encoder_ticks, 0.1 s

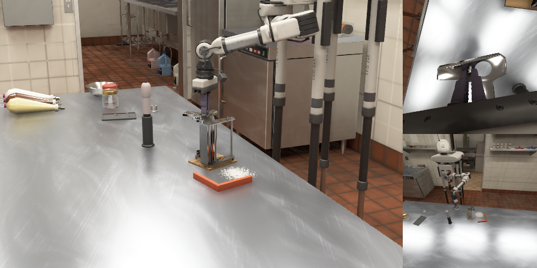R joints -83 99 102 114 87 75 22, 639 213 124, 1 0 -100, 78 63 1, 7. Torso joints 667. Base. Camera 1357 2042 648, -34 -89 -30, -93 36 -1
1098,3174,3211,3343,3037,2902,2296,7,667,0,0,2048

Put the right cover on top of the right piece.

1079,3212,3147,3325,2972,2950,2367,0,665,0,0,2048
